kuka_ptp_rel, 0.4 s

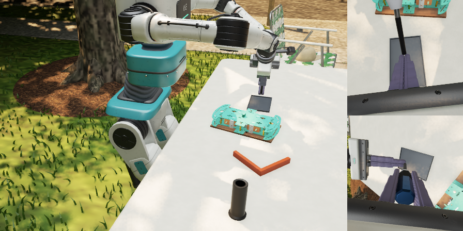R joints 93 18 -108 93 -73 35 66, 450 118 150, 2 63 -77, -1 -77 -63, 28. L joints 77 61 -104 92 -54 50 -82, 447 212 53, 0 -63 -78, -100 0 0, 0. Torso joints 362. Base. Camera 441 -1195 658, -24 85 -47, 96 27 -1

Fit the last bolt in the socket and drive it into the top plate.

R: GRIP(17.8)
L: PTP_REL {A1 -0.12, A2 -0.02, A3 0.03, A4 -0.10, A5 0.03, A6 0.00, A7 -0.04}
L: GRIP(13.1)
